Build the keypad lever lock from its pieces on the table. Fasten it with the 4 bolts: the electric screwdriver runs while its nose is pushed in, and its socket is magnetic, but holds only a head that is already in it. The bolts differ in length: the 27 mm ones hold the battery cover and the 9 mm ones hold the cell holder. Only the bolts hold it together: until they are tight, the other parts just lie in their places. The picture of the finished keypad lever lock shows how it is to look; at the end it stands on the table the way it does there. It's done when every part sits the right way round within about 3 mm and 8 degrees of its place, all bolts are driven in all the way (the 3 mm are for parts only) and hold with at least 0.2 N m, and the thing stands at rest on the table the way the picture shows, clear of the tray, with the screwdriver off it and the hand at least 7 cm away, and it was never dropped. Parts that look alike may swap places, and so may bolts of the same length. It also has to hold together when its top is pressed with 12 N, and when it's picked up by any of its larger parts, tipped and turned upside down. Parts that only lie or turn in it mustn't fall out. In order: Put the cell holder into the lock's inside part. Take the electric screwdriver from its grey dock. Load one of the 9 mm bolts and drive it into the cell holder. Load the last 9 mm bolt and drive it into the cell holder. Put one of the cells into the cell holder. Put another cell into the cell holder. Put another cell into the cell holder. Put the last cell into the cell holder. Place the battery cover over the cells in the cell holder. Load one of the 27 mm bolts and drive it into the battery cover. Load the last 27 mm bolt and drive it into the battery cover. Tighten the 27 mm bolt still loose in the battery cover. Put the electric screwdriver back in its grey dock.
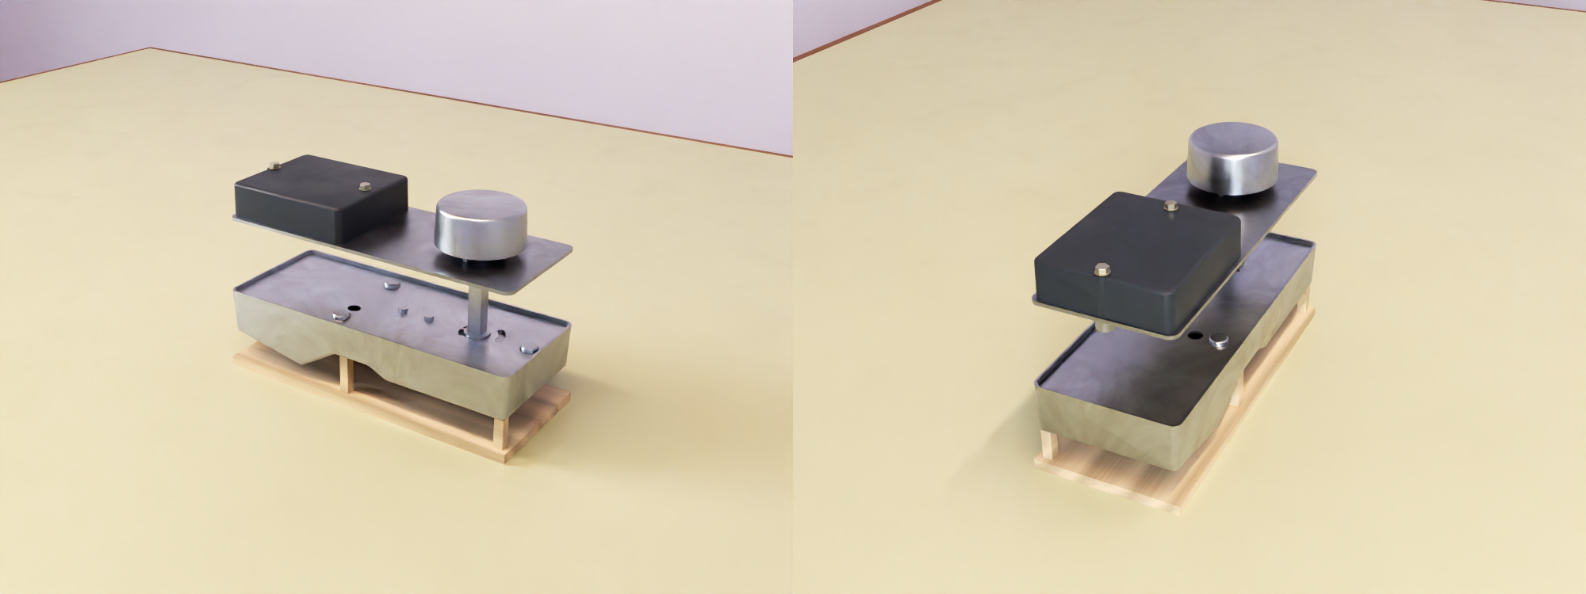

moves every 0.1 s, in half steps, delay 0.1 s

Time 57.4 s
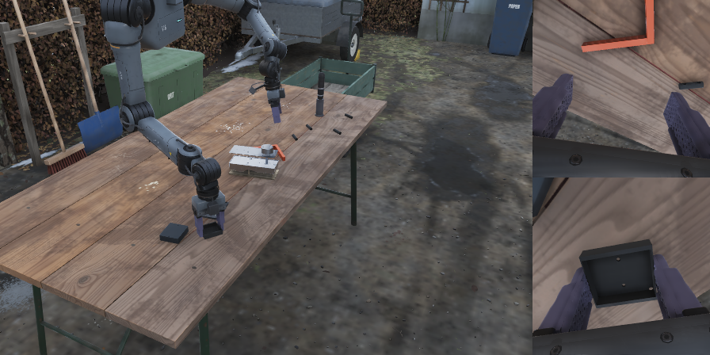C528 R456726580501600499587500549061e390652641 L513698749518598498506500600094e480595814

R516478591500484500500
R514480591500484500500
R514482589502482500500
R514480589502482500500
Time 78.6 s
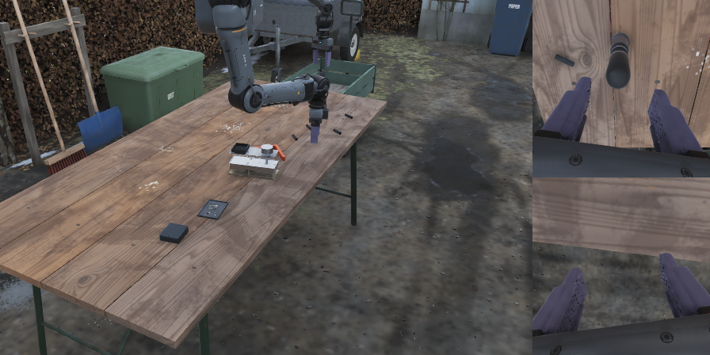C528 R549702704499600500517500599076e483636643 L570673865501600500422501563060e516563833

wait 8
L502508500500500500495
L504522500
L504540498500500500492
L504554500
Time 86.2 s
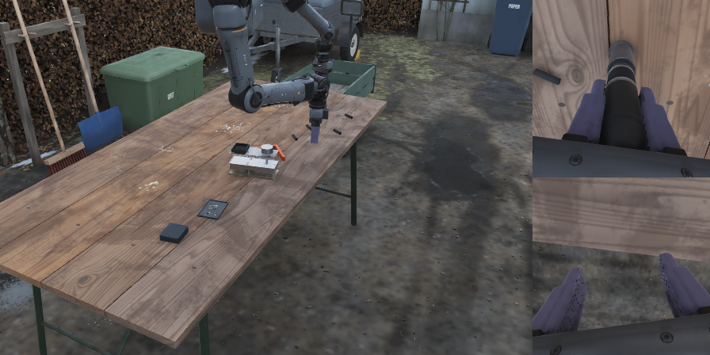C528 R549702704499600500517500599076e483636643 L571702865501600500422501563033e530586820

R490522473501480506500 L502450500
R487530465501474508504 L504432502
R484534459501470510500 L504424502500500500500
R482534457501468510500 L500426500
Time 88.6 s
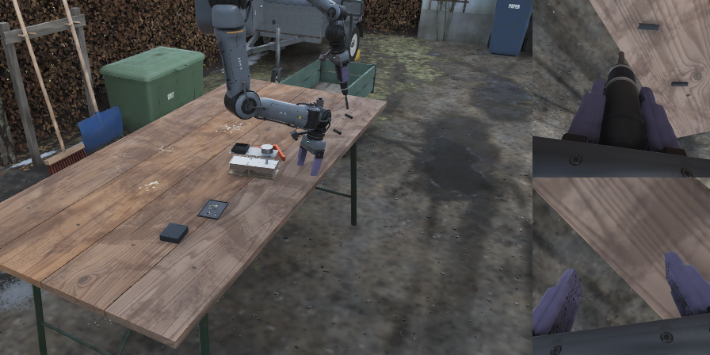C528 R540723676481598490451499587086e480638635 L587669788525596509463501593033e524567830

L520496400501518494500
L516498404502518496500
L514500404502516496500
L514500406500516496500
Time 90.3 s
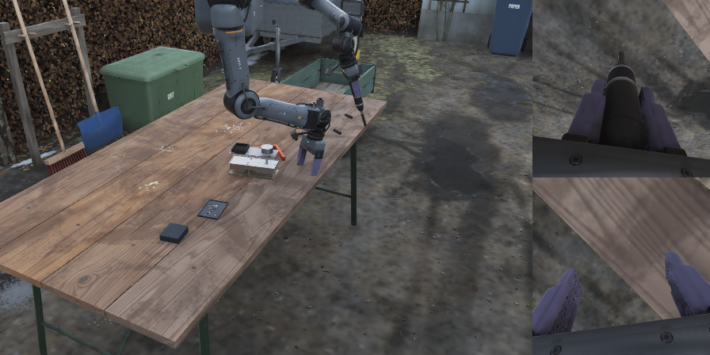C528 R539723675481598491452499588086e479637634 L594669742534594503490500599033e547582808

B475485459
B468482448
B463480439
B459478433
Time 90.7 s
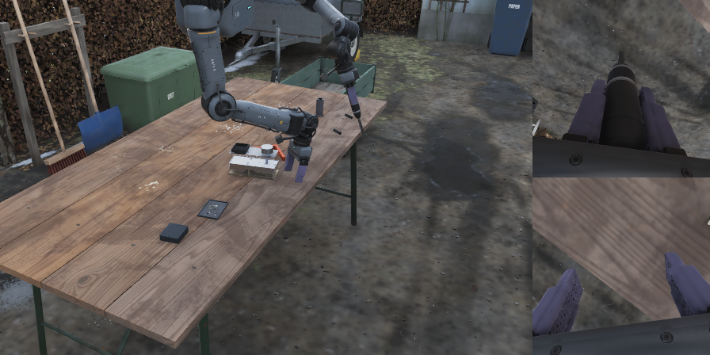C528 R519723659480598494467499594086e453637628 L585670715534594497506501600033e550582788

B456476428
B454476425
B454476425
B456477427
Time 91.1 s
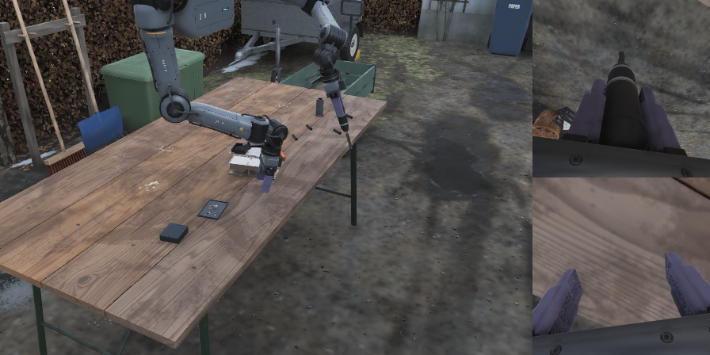C528 R493723644479598498486499599086e427637627 L568670686533594491526501597033e548582768

B459478432
B463479438
B468482447
B474485457
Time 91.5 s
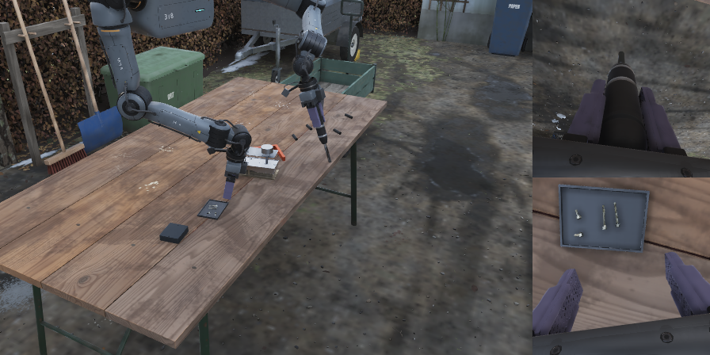C528 R463723635479598502506499600086e394637631 L545670661530594484544501590033e542582744

B481489468
B489494481
B496498493
hold
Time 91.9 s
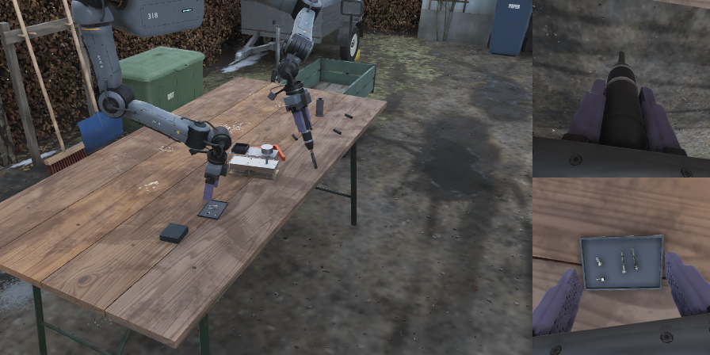C528 R450723633480598504515499599086e378637636 L534670652529594482552500586033e538582733

hold
hold
hold
hold
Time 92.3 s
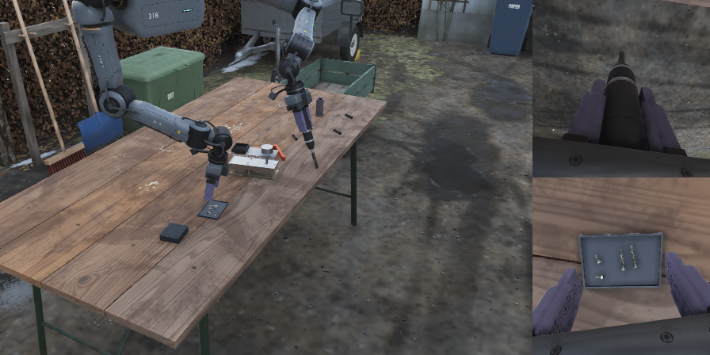C528 R451723633480598504514499599086e378637636 L535670652529594482552501586033e538582733

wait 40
R500500500500502500503
R498502498500510498500
R494502497498522496491
R488504495496538494500
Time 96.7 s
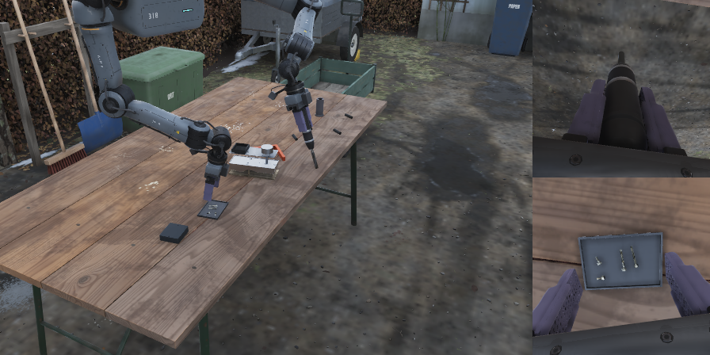C528 R450723633481598505520499598086e378637637 L535670652529594482552501586033e538582733

R483506493495550490482
R481508494495558488500
R481510494493564489479
R481508492491566491500
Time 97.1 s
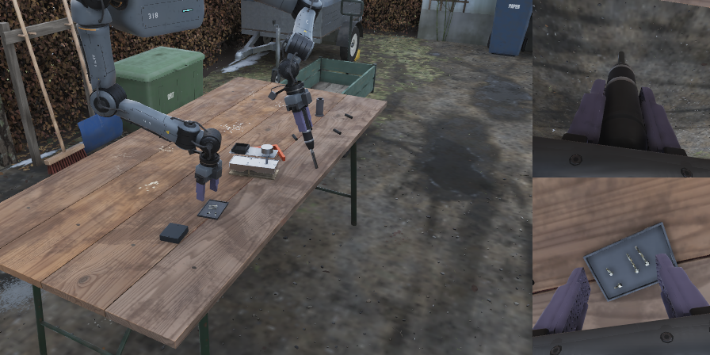C528 R447725631490599507556500583061e370638640 L535670652529594482552501586033e538582733

R479508488489566491489
R479508488489566491500
R479510490489566493492
R479510490488566497500
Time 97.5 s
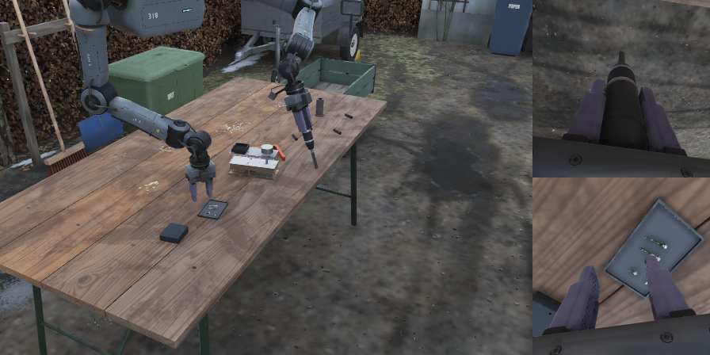C528 R442726629499600503590500544041e361637644 L535670652529594482552501586033e538582733

R479506488486566497494
R477506486486566499500
R475506486486566501495
R477506488486566503500
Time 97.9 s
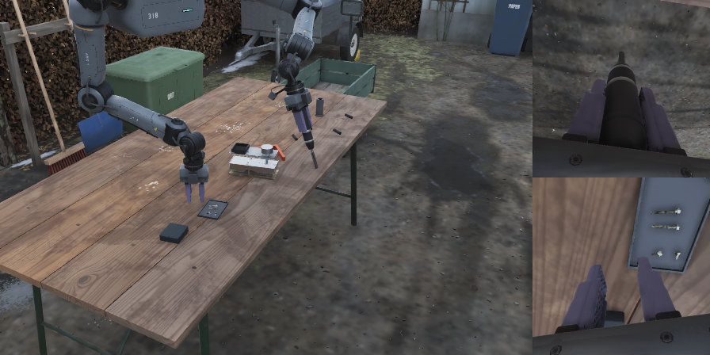C528 R436728626498600492599501488029e358637647 L535670652529594482552501586033e538582733

R475506488486566503500
R473508488486566503500e516502503
R473508490488564505500
R477506490491556507500
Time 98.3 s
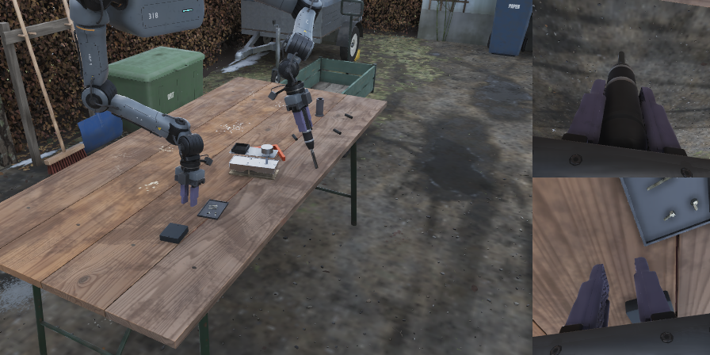C528 R431730623491599486585500447029e360637648 L535670652529594482552500586033e538582733

R483506493493546507503
R488504495494532504500
R492500497496518502500
R496500498498508502500
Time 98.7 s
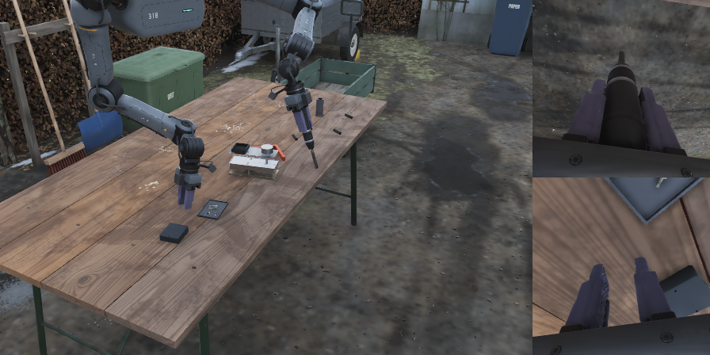C528 R427731622483597485564499423029e365637650 L535670652529594482552500586033e538582733

R500500500500502502503
R502500500500500500495
hold
hold
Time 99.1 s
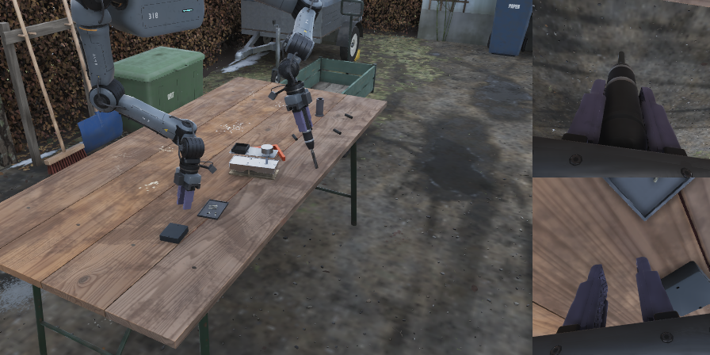C528 R427731622482597485562499422032e366637650 L535670652529594482552501586033e538582733

R500500500500500500505
hold
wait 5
B500501499
B503505492
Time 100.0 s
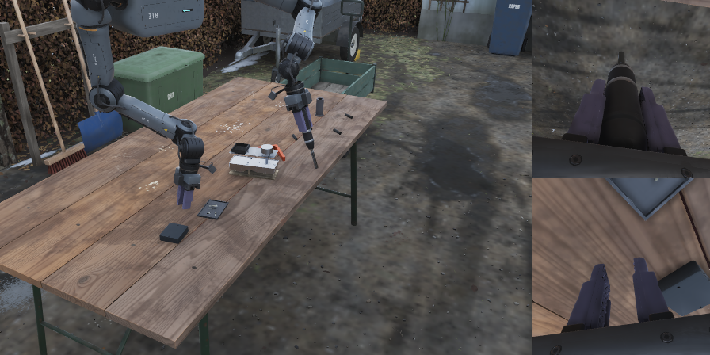C528 R427731622482597485562499422027e366637650 L535670652529594482552501586033e538582733

R502500502 B507513479
B512523465
B517532452
B522538441
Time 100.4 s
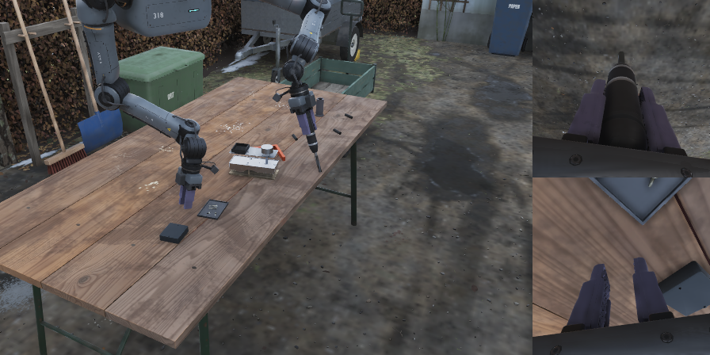C528 R430731623480597487554500416027e372637657 L541670643527594479560500580033e551582722

B525542433
B526545429
B526545429
B525543432
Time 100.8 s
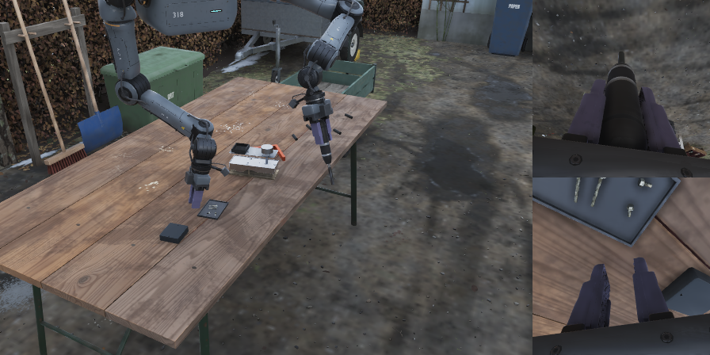C528 R437731624478597491538499407027e384637666 L549670622523594474574500568033e571582703

B523539438
B519534447
B514527458
B509518471
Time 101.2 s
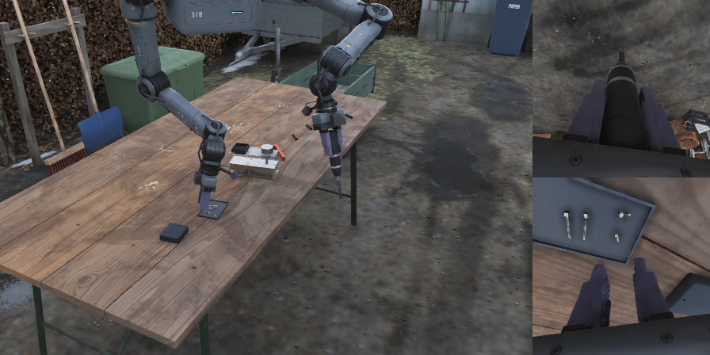C528 R444731623477597495521499402027e400637675 L554670602518594471585500553033e590582675

B505508486
hold
hold
R500500500
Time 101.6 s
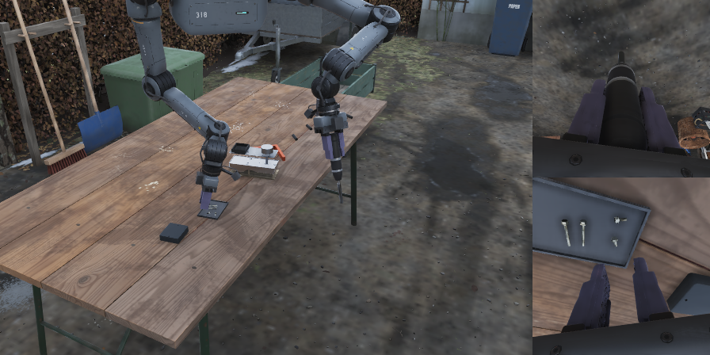C528 R444731623477597495517499401027e405637677 L554670597517594470587501550033e595582666

hold
hold
hold
hold
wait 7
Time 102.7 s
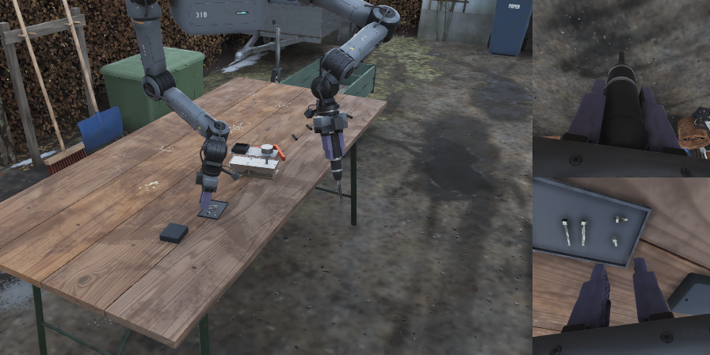C528 R444731623477597495517499401027e405637677 L554670597517594470587501550033e595582667

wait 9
R500504500500500500483
R500512500
R502520502
R500524502
R500524502
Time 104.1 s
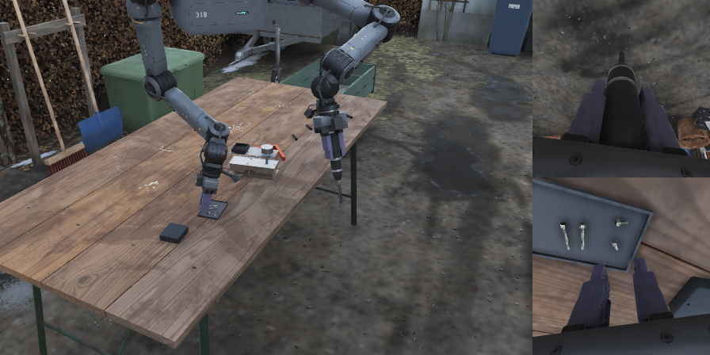C528 R445733623477597496517500401026e406637677 L554670597517594470587500550033e595582667

R500520502
R500516502
R500512500
R500510498
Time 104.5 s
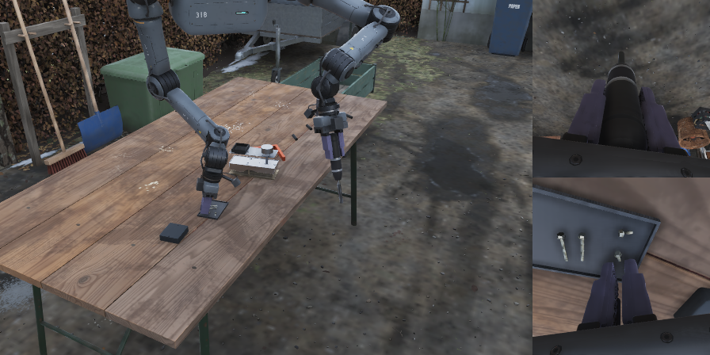C528 R445738624477597496517500401010e409637677 L554670597517594470587500550033e595582667

R502508498
R502506498
hold
hold
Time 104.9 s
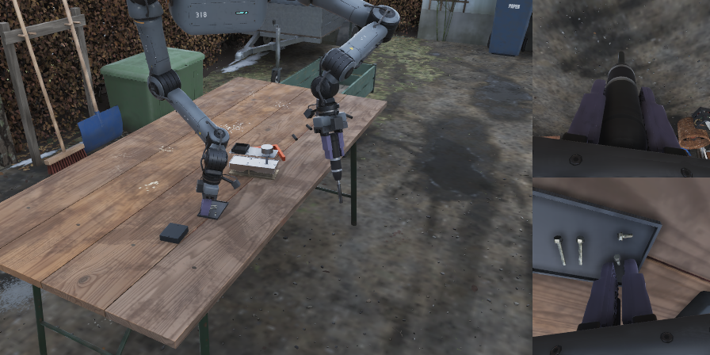C528 R444739623477597496517500401010e409637677 L554670597517594470587501550033e595582667

hold
R502506498500498500500
hold
hold
R502506500500500500500
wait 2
R504504500
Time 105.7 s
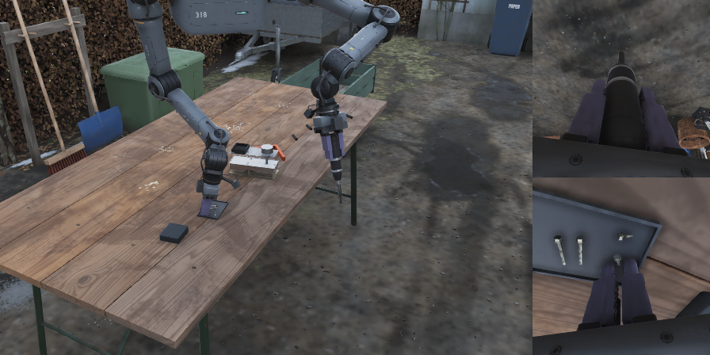C528 R444739623476597496517500401010e410637677 L554670597517594470587501550033e595582667

R506502499
hold
R506504499
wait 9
R504504500500500500497
hold
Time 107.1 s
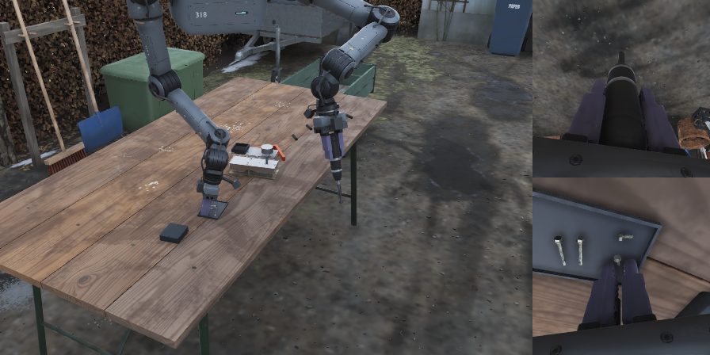C528 R444739623476597496517500401010e410637677 L553670597517594470587501550033e595582667

hold
R504504500500498498508
hold
hold
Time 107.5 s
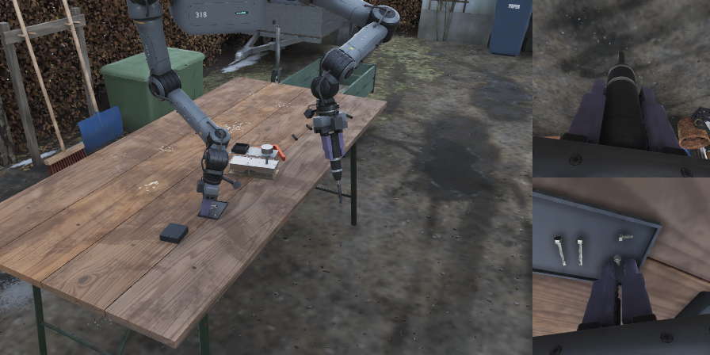C528 R444739623476597496517500401010e410637677 L553670597517594470587501550033e595582667

hold
hold
R504504500500500500497
hold
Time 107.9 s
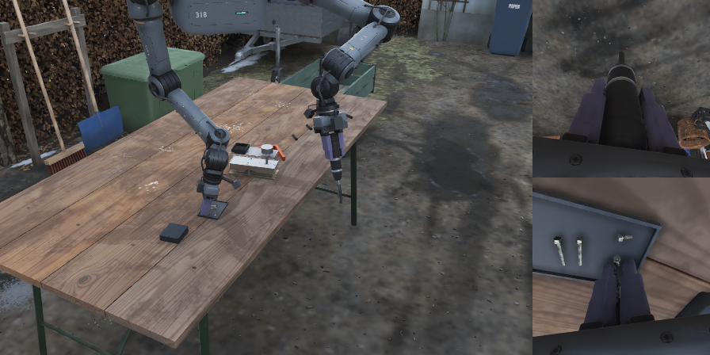C528 R445739623476597496517500402008e410637677 L554670597517594470587501550033e595582667

hold
hold
hold
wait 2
R502504502500500498496
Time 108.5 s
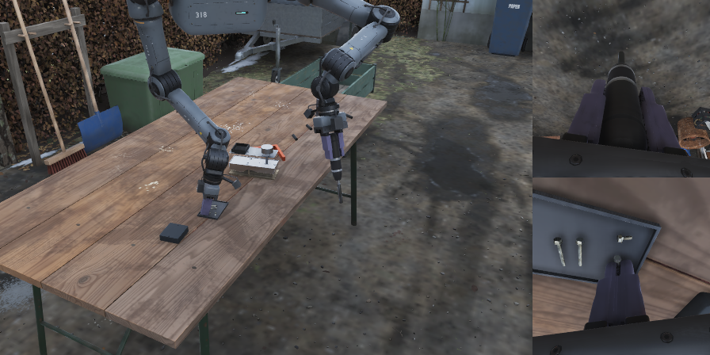C528 R445739623476597496517500402002e410637677 L554670597517594470587501550033e595582667

hold
R502504500500500500500
R502504500500500500508
hold
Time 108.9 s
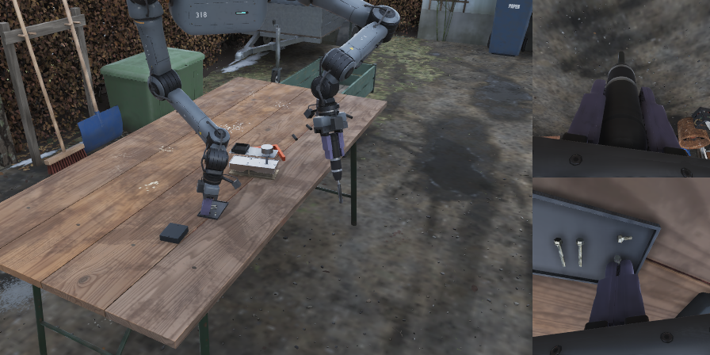C528 R445739623477597496517500401002e410637677 L554670597517594470587501550033e595582667

R500496502500500500506
R500482502
R500472500
R500474498
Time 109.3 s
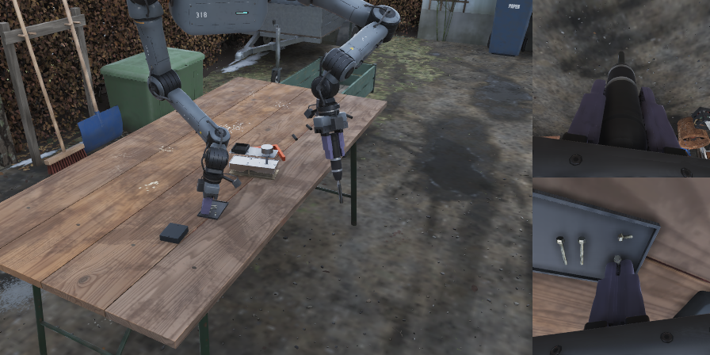C528 R445737624477597496517500402002e409637677 L554670597517594470587500550033e595582667

R500484498
hold
R500498500
hold
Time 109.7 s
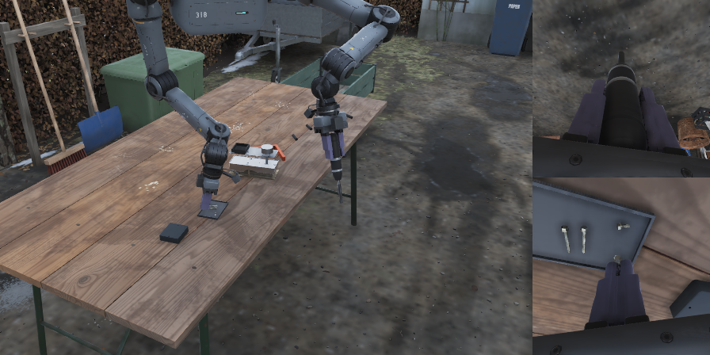C528 R445734623477597496517500401002e407637677 L554670597517594470587501550033e595582667

hold
hold
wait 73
R500496500 L500492500
R500484500e496484496 L500480500e500482500
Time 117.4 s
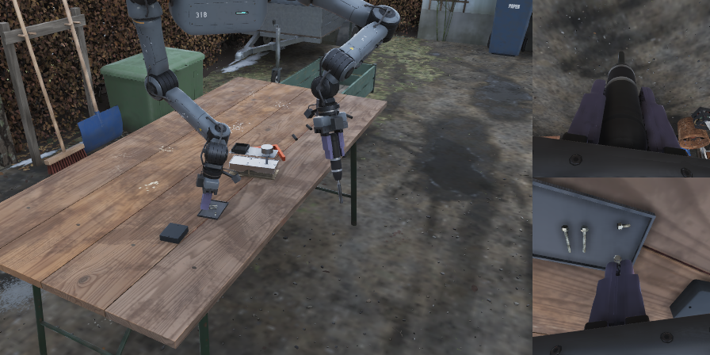C528 R445733623477597496517500401002e407637677 L554670597517594470587501550033e595582667

R500466500e498464496 L500466500e500466500
R502454496e502450498 L500452498e500452500
R502448498e502444498 L500444500e500444500
R500442500e500438498 L500440500e500440500
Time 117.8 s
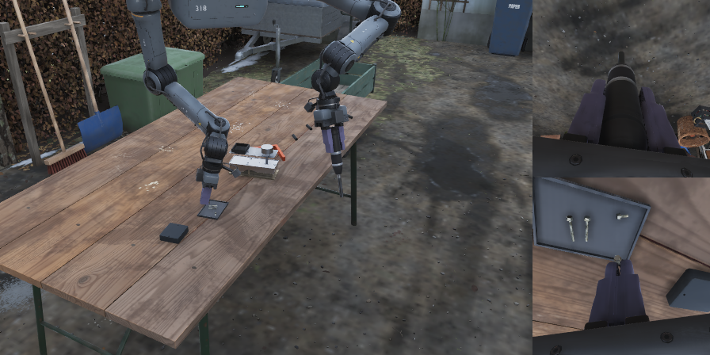C528 R445727623477597496517500401002e406631677 L554663597517594470587501550033e595576667

R500442502e500434498 L502442500e498442502
R500450500e502436496 L500448500e496446502
R500462500e502442496 L500460500e496456504
R500476500e502456496 L500474498e494472504
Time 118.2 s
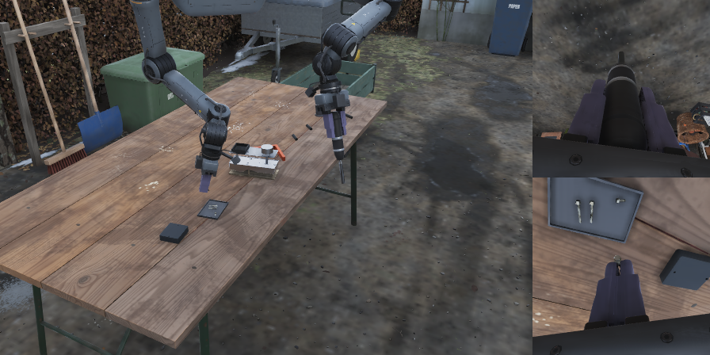C528 R445714623477597496517500401002e406621678 L554651598517594470587501550033e595564666

hold
hold
R500500500 L500498502
hold
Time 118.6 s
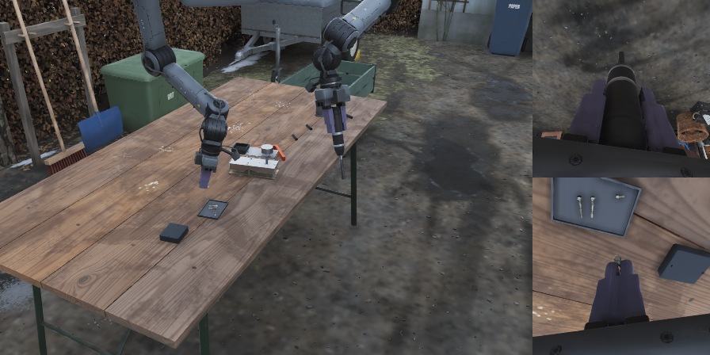C528 R445712623477597496517500401002e407615677 L554648597517594470587500550033e595560667

hold
hold
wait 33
R505498494494502497500 L490502497498502498500
R513498485485504489500 L477508492496506498500
